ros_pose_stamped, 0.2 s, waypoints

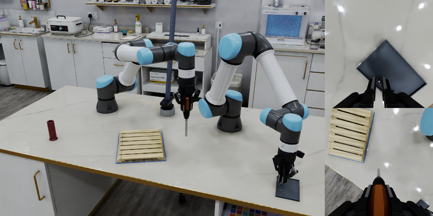R 477 266 294, 1 2 -100, -62 79 1, 30. L 544 730 40, 1 -1 -100, 71 71 0, 12. Camera 1807 642 905, -85 -32 -41, -34 94 -2
right_pose: {position: {x: 0.4767, y: 0.2658, z: 0.2936}, orientation: {x: -0.328, y: 0.945, z: 0.008, w: 0.006}}
right_gripper: {position: 0.0301}
left_pose: {position: {x: 0.5439, y: 0.7301, z: 0.0400}, orientation: {x: 0.382, y: 0.924, z: -0.001, w: 0.006}}
left_gripper: {position: 0.0120}

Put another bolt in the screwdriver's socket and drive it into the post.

right_pose: {position: {x: 0.4767, y: 0.2658, z: 0.2943}, orientation: {x: -0.328, y: 0.945, z: 0.007, w: 0.011}}
right_gripper: {position: 0.0213}
left_pose: {position: {x: 0.5445, y: 0.7306, z: 0.0324}, orientation: {x: 0.391, y: 0.920, z: 0.002, w: 0.004}}
